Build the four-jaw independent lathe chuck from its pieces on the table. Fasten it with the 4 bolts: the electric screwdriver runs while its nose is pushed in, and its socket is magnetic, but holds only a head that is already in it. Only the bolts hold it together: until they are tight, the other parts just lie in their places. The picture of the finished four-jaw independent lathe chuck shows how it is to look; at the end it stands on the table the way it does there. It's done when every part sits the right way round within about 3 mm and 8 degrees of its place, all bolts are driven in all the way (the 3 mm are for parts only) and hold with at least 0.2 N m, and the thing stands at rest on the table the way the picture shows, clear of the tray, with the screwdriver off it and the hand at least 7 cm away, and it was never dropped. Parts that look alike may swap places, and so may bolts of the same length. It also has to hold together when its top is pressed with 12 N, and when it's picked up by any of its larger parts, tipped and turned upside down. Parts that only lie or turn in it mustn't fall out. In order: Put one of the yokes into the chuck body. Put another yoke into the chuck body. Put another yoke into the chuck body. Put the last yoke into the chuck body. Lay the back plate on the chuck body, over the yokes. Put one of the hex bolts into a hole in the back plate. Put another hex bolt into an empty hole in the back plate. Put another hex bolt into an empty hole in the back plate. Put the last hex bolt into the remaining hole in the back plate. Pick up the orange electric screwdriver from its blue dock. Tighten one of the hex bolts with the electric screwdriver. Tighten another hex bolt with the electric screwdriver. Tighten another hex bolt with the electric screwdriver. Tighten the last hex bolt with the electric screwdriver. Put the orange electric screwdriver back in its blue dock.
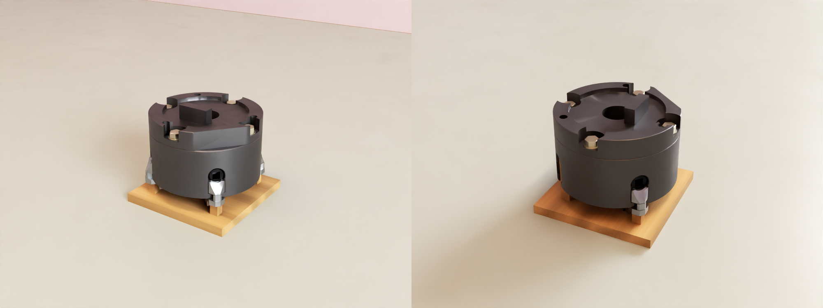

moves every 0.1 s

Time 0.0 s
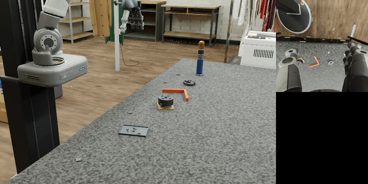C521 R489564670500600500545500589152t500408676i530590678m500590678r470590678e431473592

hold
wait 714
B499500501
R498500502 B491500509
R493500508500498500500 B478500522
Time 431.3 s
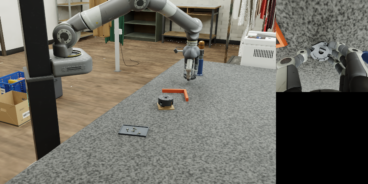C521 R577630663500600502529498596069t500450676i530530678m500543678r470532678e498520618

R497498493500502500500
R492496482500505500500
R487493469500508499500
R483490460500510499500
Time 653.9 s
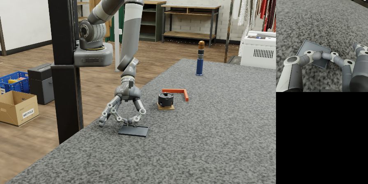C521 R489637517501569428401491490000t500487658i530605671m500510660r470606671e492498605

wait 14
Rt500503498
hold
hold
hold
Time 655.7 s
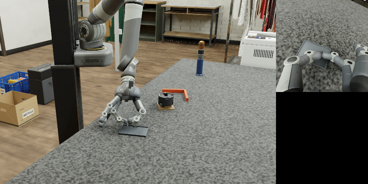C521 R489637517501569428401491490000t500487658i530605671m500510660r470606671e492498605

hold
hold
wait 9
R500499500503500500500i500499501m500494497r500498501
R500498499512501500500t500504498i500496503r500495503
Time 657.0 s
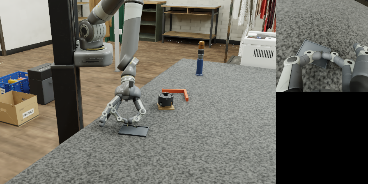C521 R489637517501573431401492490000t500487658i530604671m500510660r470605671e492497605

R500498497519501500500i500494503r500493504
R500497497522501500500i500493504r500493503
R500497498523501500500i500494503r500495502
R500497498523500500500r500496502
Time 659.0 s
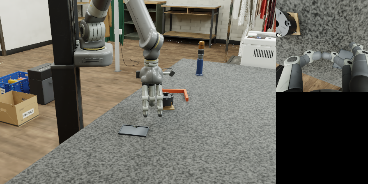C521 R514627545502600499502499400000t500487658i530595676m500510660r470595676e472487601

R520493523501466499500e493496502
R520494524501466498500
R519494525501465498500
R520495525502465499500
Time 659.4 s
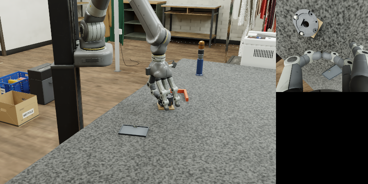C521 R524624558503600502560500420000t500487658i530595676m500510660r470595676e469485602

R520495524502465499500
R519496523501467499500
R517497521501471499500
R512502515502480499500
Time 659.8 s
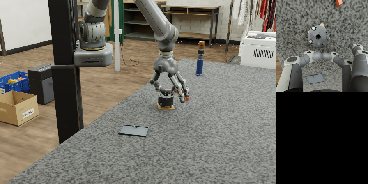C521 R532623567503600505590500457000t500487658i530595676m500510660r470595676e470485602

R506506507501490500500
R502504502
hold
R500500501500500499500
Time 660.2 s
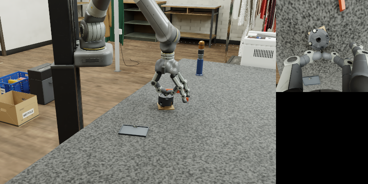C521 R533624568502600506592500461000t500487658i530595676m500510660r470595676e471487601

R499500500
hold
hold
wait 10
Rt500504497
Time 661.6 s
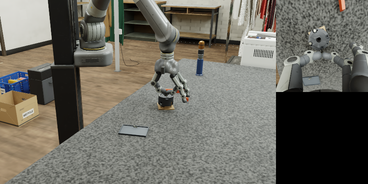C521 R533624568503600506592500462000t500487658i530595676m500510660r470595676e471486601

hold
hold
hold
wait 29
Rt500503498
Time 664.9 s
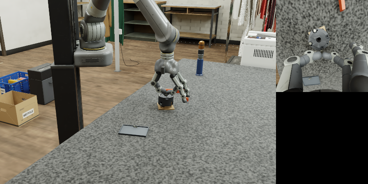C521 R533624568503600506592500462000t500487658i530595676m500510660r470595676e471486601

hold
hold
hold
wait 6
R501502501
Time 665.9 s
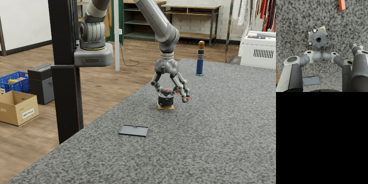C521 R533624568503600506592500462000t500487658i530595676m500510660r470595676e471486601

R501505503
R502508503
R501508503
R500506502
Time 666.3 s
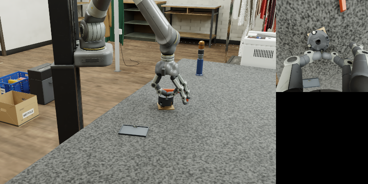C521 R534627570503600506592500462000t500487658i530595676m500510660r470595676e472488601

R500504501
R500502500498500501500
R500501500497500502500
R500501502494500503500
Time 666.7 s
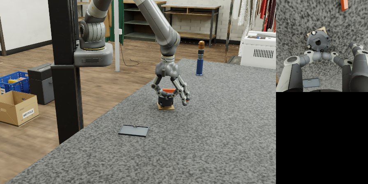C521 R534629570502600504592500462000t500487658i530595676m500510660r470595676e474488601

R501501502489500504500
R502501503486500505500m500494496
R501501505485500506500e521496528
R501500504485500507500
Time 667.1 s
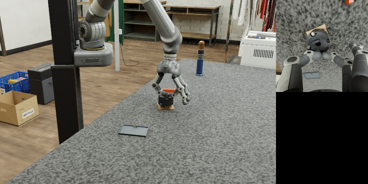C521 R534629570494599485592500461000t500487658i530595676m500510660r470595676e481486612

R501501504485499507500m500494497
R502501504486499506500t500504498
R502501503486500505500
R501501502488500505500
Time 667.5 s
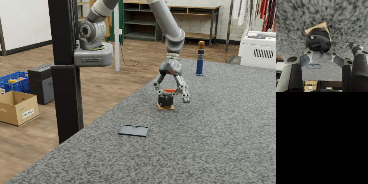C521 R534629571486593465592500462000t500487658i530595676m500509659r470595676e491487623

R502500502490500504500
R501500501493500503500m500495498
hold
R500500500
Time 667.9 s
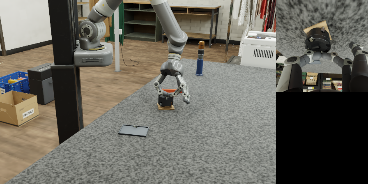C521 R535629572482588457592500462000t500487658i530595676m500509660r470595676e495488629

Rt500504497
hold
hold
hold
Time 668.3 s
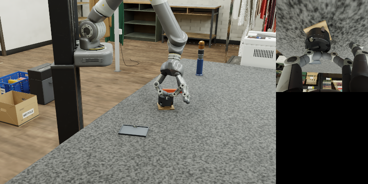C521 R535629572482588456592500462000t500487658i530595676m500509660r470595676e495488629

hold
Rt500503498m500496498
Rt500501499m500499499
Rt500499500m500501500
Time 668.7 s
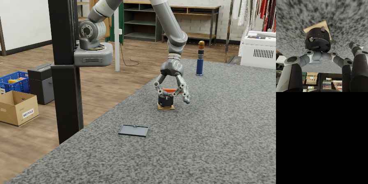C521 R535629572482588456592500462000t500487658i530595676m500509660r470595676e495488629

Rt500497500m500503500
Rt500496500m500504500
Rt500496500i500502499m500505500r500502499
hold
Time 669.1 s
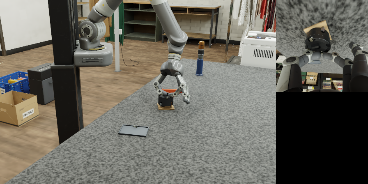C521 R535629572482588456592500462004t500484658i530595676m500512660r470595676e495488629

hold
hold
R500497500501500499500
R500493500504500498500
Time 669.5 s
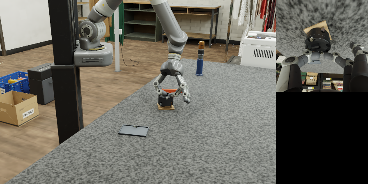C521 R535629572482588457592500462009t500482658i530596675m500515660r470596675e495488628

R499490499511500496500i500512494r500512494
R498490498518500493500i500520489r500520489e472489478
R498490497522500491500i500520488r500519488e471491476
R499490497522500491500i500515489r500514490e473494473
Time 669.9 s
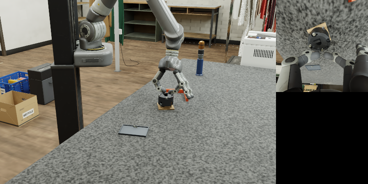C521 R534625572491597478592500462009t500482658i530614666m500515660r470615665e484484621

R500492497519500492500i500510492r500509493
R500495497515500494500r500510492
R500497499509500496500i500504497r500505495
R501499500r500503498
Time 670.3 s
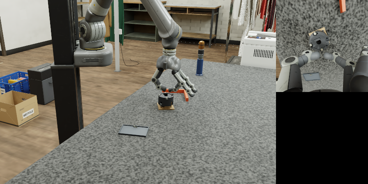C521 R534622571500600499593500462009t500482658i530624658m500515660r470624658e477483611

Rr500502498
Ri500501499r500503497
hold
hold
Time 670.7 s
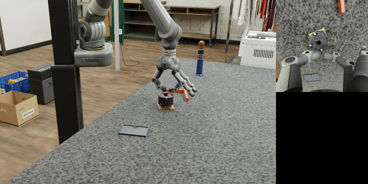C521 R535622571500600500593500462009t500482658i530623658m500515660r470625657e477483611

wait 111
Rm500501501
R495501495500506500500
R489502487500514500500m500501500
R483504478500522500500
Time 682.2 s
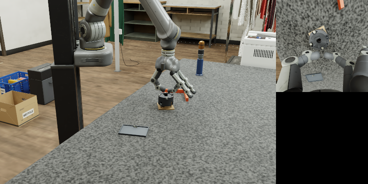C521 R532623569500600500588500453010t500482658i530623658m500516660r470625657e476484611

R478506472500529500500
R475508469499533500500
R474508468499535499500
R474507468499535499500
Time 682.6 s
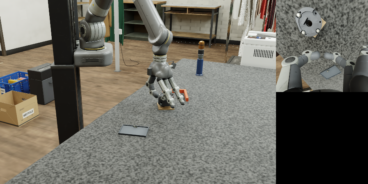C521 R522626555500600500555499416010t500482658i530623658m500516660r470625657e476485607

R474508467499534500500
R473509467500534500500
R472509466500536500500
R472509466499537500500
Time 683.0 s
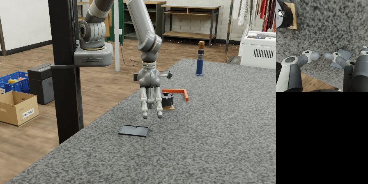C521 R509630540500600500503500400010t500482658i530623658m500516660r470625657e477489601

R474509467499535500500
R476509469499533500500
R478510470499530501500
R483510478499522501500
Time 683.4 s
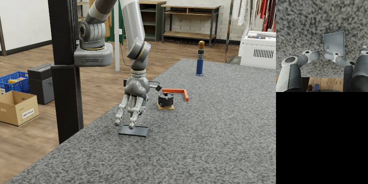C521 R498634526499600499452499412010t500482658i530623658m500516660r470625657e479496595

R490509488499512500500
R496506496499505500500
R499503499
hold
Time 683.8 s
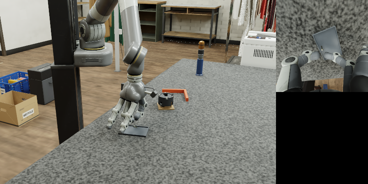C521 R496637523499600499442498419010t500482658i530623658m500516660r470625656e480498592

hold
hold
hold
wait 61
R500504500
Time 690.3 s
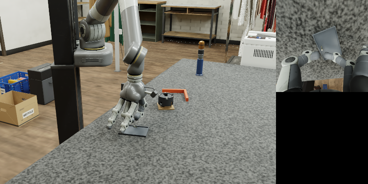C521 R496637523499600498442498418010t500482658i530623658m500516660r470625656e480498592

R499509500
R499512500
R500512500
R500509500
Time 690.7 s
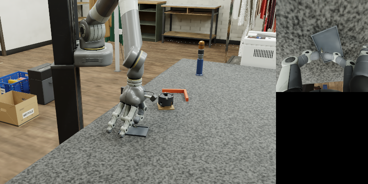C521 R495642523499600499442498418010t500482658i530623658m500516660r470625656e481501590

R500505500
hold
hold
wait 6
Rt500503500m500498500
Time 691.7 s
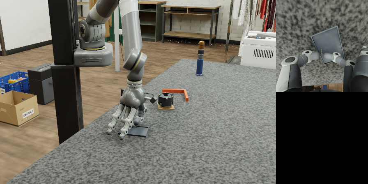C521 R495643523499600498442498418010t500482658i530623658m500516660r470625656e481501590

Rt500505500m500495500
Rt500505500
Rt500505500m500495500
Rt500504500m500495500
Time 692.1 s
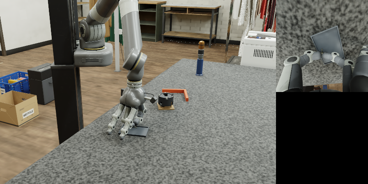C521 R495643523499600498442498418002t500487659i530623658m500512661r470625656e481501590

Rt500500499i500501499m500498499r500499501
Rt500500498i500498501m500497497r500495505
Ri500496503r500493506
Rt500503499i500497503m500496498r500493506
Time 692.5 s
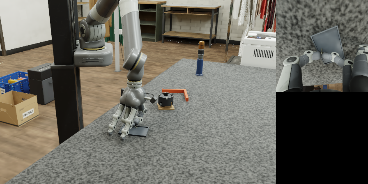C521 R495643523499600498442498418001t500486658i530617664m500511659r470620661e481501590

R499500499i500499500r500495504
R498501497i500501499r500495504
R498501495i500499500
R498500494t500503498i500495504
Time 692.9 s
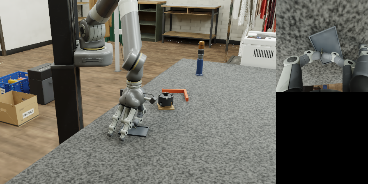C521 R495643521499600498442498418001t500486659i530616664m500511660r470615665e481502589

R497500494
R497501495i500495503
R497500495i500499501
R497500496m500497499
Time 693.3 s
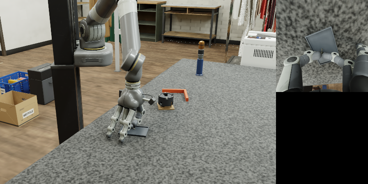C521 R493643519499600498442498418001t500486658i530612667m500511660r470614666e480503588

R498500497t500501499m500499499
Rt500499500m500501500
Rt500498500m500502500
Rt500496500m500503500
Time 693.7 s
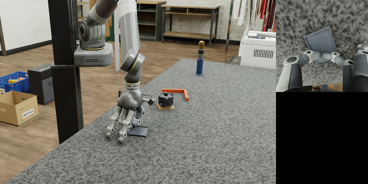C521 R493643518499600498442498418003t500486658i530613667m500512660r470614666e480503587

Rt500496500i500504497m500504500r500504497
Ri500507494r500507494
Ri500507494r500508493
Ri500508493r500507494
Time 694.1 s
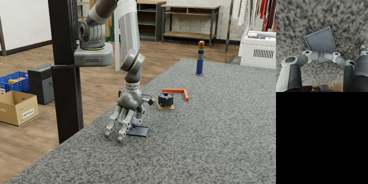C521 R493643518499600498442498418010t500482658i530619662m500516660r470621660e480503587

hold
Ri500504496
R500497500i500502498r500501499
R500494500
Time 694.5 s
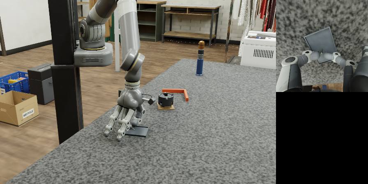C521 R493642518499600498442498418010t500482658i530624657m500516660r470624657e480503588

R500492501i500501499
R500492501
R500495500
hold
